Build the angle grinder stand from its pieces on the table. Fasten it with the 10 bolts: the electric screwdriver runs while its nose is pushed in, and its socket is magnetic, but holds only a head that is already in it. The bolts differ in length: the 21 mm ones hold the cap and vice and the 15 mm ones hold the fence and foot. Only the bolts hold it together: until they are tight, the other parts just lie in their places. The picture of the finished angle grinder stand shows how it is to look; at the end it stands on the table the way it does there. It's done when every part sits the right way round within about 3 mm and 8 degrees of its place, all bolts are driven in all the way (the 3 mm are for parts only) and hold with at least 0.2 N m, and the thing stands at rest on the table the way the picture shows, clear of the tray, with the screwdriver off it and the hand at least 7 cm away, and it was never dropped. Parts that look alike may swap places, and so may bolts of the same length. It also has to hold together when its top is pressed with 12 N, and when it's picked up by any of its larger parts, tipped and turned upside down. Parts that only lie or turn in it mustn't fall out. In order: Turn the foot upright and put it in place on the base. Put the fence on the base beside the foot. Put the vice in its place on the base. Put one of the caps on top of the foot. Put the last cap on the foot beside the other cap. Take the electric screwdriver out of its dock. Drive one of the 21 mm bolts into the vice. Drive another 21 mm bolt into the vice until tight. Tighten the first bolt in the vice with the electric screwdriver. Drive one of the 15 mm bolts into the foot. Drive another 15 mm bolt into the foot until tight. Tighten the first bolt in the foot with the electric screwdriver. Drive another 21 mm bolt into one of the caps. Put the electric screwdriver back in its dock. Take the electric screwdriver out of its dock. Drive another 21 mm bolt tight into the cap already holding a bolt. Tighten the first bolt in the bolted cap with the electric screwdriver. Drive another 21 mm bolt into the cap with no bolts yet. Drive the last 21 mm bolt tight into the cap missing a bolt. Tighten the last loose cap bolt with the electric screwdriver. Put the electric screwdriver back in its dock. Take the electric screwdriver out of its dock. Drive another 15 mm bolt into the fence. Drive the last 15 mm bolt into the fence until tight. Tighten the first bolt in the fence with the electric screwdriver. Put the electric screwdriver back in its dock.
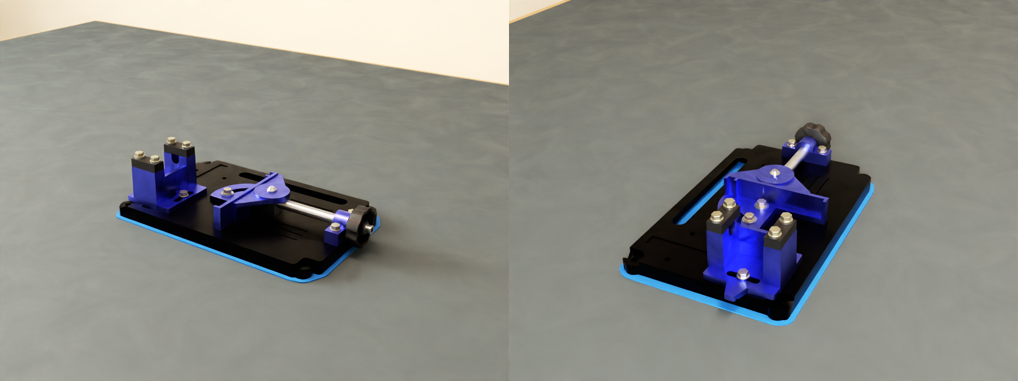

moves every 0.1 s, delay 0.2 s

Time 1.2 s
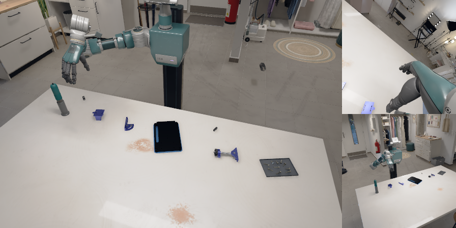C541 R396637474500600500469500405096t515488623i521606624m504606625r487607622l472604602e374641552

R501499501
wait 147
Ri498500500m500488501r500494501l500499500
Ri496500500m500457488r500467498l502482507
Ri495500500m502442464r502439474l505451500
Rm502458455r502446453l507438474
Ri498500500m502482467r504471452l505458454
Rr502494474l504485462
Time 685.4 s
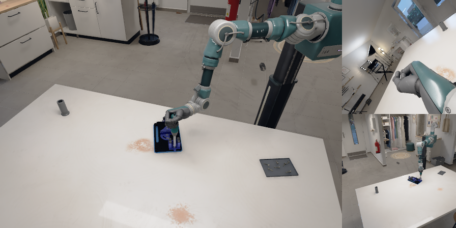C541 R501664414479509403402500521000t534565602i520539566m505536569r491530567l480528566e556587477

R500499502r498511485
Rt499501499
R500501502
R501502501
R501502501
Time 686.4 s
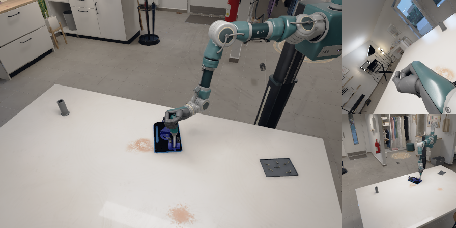C541 R501666415479509403402500521000t534565602i520539566m505536569r491530567l479528566e557588476

R501498501
Ri500505491m500506486
hold
Rt499501499
hold
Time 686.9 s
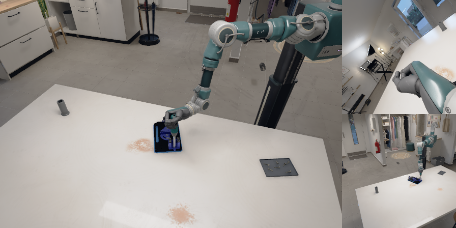C541 R501666415479509403402500521000t535565602i520539566m505536569r491530567l479528566e557588476

hold
Rt499502499
hold
Rt499502498
hold
hold
hold
hold
hold
hold
Rt499501500
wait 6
R502499500
R502500500
R502500500500500500500t500502499
R501500500
hold
R502500500
R503500501t499501499
R503500502l498512481
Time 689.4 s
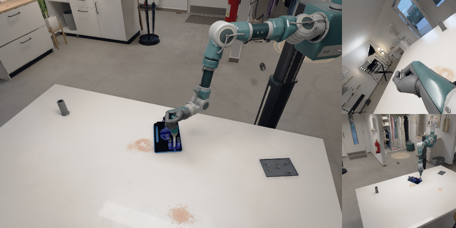C541 R501666415479510403402500521000t535565602i520539566m505536569r491530567l479528566e557589476

R501500503
R499500503
R498500501
R498500499
R500500497
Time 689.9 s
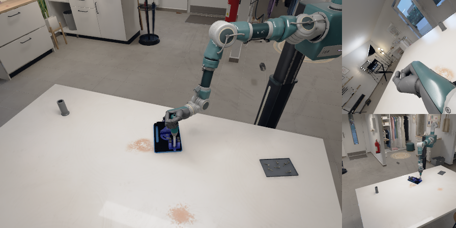C541 R501666415479509403402500521000t535565602i520539566m506536569r491530567l479528566e557589476

R502500497
R504499499
R505499501
R504499503
R501499504l499513481
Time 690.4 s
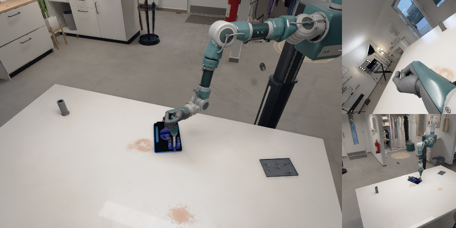C541 R501666415479510403402500521000t535565602i520539566m506536569r491530567l479528566e557588476

R499499503
R499499500
R501500500500500500500
Ri499505491
hold
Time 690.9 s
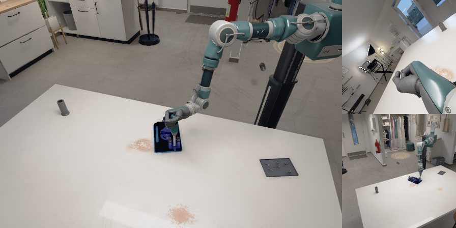C541 R501666415479510403402500521000t535565602i520539566m506536569r491530567l480528566e557588476

Rl498513482
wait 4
Rr498511486
R501500500
hold
hold
R501499499
hold
Rr499511485
hold
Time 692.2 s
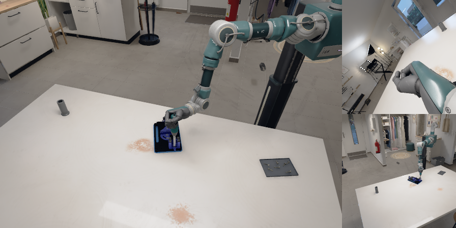C541 R501666415479510403402500521000t534565602i520539566m505536569r491530567l479528566e557588477

Rt499502499
hold
hold
hold
R500500500
R500499499
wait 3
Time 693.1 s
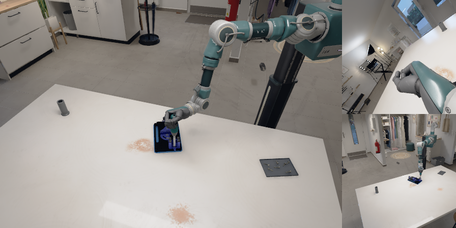C541 R501665415479511403402500521000t534565602i520539566m505536569r491530567l479528566e557588477

Ri500505491
hold
hold
hold
R501499499
hold
hold
R501499499
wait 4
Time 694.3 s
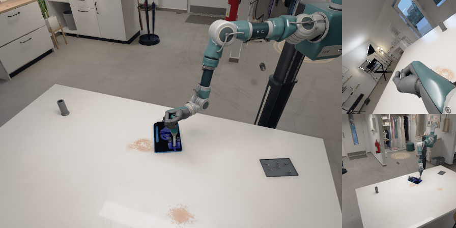C541 R501665414479511403402500521000t534565602i520539566m505536569r491530567l479528566e556588477

hold
R501498500
R502497502i500505490
R502496503
Rt500501500
hold
Rt500500499
hold
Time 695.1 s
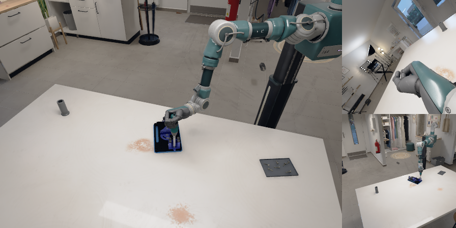C541 R501665415479509403402500521000t535565603i520539566m505536569r491530567l479528566e556587477

hold
hold
hold
Rt499501500
hold
hold
hold
Rt499502500
hold
hold
Rt500501499l498512482
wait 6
Rt499501499
hold
Rt499501498
hold
hold
hold
Rr499511484l499513481
hold
Rt499502500
hold
hold
hold
hold
hold
Rt500501499r499511485
Rl498513482
hold
hold
hold
R501498500
hold
R502499500
R502501501
R501501501
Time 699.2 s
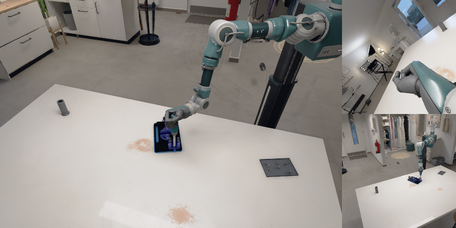C541 R501665415479509403402500521000t535565602i520539566m505536569r491530567l479528566e556588477

R500501501t499501499
hold
R501500500
R502500500
R502501501
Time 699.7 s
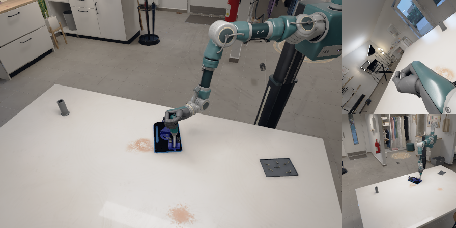C541 R501666415479509403402500521000t535565602i520539566m505536569r491530567l479528566e557588476

R501498500
R501498500r498511485
hold
hold
R501498501
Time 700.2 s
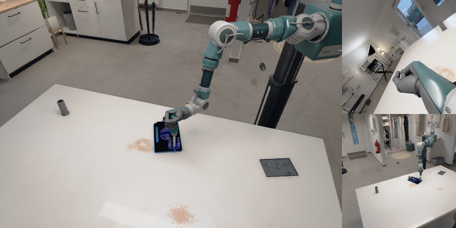C541 R501666415479509403402500521000t534565602i520539566m505536569r491530567l479528566e557588476

Rt499502499
hold
hold
Rr499511485
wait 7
Rl498512481
hold
hold
hold
hold
hold
R501499501
R501500501500500501500
R501500500
Rt499502500
R502499499
R503499500l499513482
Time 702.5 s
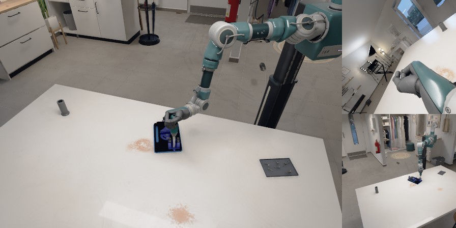C541 R501666415479509403402499521000t534565602i520539566m505536569r491530567l479528566e557589476

R503499502t500501499
R502499503
R500499502t500500499
R499499501
R499499499
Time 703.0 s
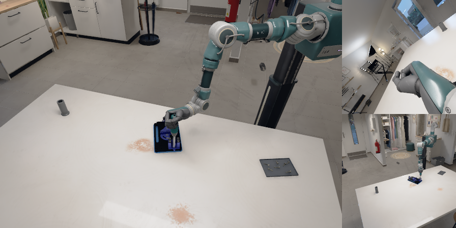C541 R501666415479508403402499521000t535565603i520539566m505536569r491530567l480528566e557589476

R500499497t499501499
R502499497
R504498499
R505498501
R504498503t499502499
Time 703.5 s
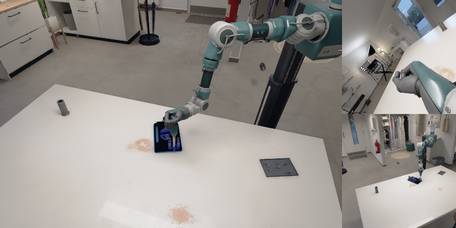C541 R501666415479509403402499521000t535565602i520539566m505536569r491530567l480528566e557589476

R501499504
R499499503m500506487l498513482
R500499500
R501499499i499505491
R501499499
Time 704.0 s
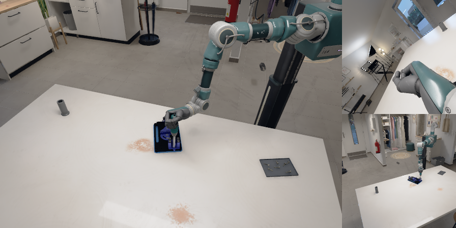C541 R501666415479508403402499521000t534565602i520539566m506536569r491530567l479528566e557589475

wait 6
R501500501i500505491
hold
R501501501
R501502500t500502499m499506486
Rl498512481
R501502500499500500500
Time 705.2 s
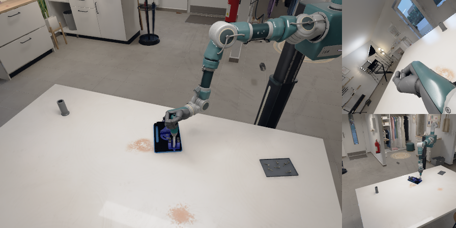C541 R501666415479509403402499521000t534565602i520539566m506536569r491530567l479528566e557589475

R501502501
R501503501t499501500r498511486
Rm500506486
Rt499500500
hold
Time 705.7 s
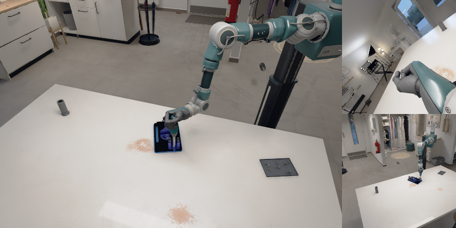C541 R501667415479509403402499521000t535565602i520539566m505536569r491530567l479528566e557590475

hold
Rt500501499
hold
Rr499511485
R502502501t499502498
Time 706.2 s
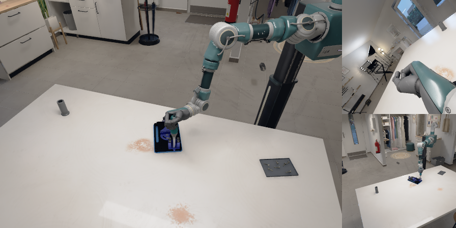C541 R501667415479509403402500521000t535565603i520539566m505536569r491530567l479528566e557590475

hold
hold
R501501500l499513481
hold
hold
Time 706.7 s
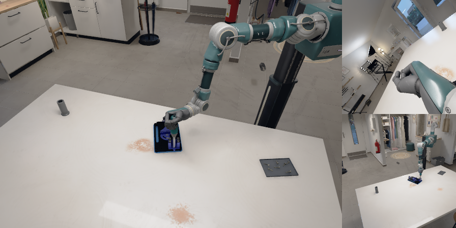C541 R501667415479509403402499521000t535565601i520539566m505536569r491530567l479528566e557590474

hold
hold
hold
hold
Rt499502500l498513482
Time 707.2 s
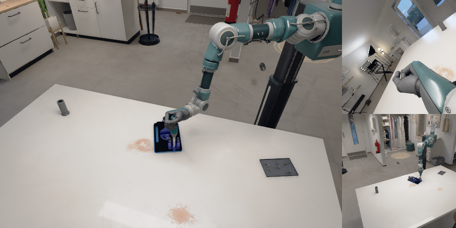C541 R501667415479509403402499521000t535565601i520539566m505536569r491530567l480528566e557590474

hold
Ri499505491
Rt499501499
hold
Rt500500499
hold
hold
hold
Rt499501499
hold
hold
Rt500502500m500505486
hold
hold
Rt499501499
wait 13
Rl498512481
hold
Rm500505485
Rt499502499
hold
hold
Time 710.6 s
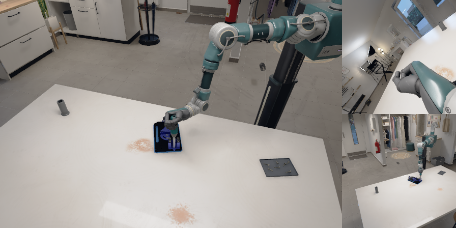C541 R501667415479509403402499521000t534565602i520539566m506536569r491530567l480528566e557590474

hold
Rt500501499
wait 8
Rt499501499
hold
hold
Rm500506486
hold
Ri500505491
Rt499501500l499513482
Rr498511484
hold
hold
hold
Rt499502499
hold
hold
hold
Rr499511485
Rt499502498
hold
hold
hold
hold
Rl498512482
hold
hold
hold
hold
hold
Rt499501500
hold
hold
hold
hold
hold
hold
hold
Rt499502499
hold
hold
Rt500502498
hold
hold
hold
Rt499502499i499505490
Rm499506486
Rl499513481
Rt499501500
Rt499500500
hold
hold
Rt500501499
Rl498513482
hold
Rm500506486
hold
hold
hold
Rt499502499
hold
hold
R501499501
R501495501500500500500
R501488500501500500500
R501480500
R506473501t500501500
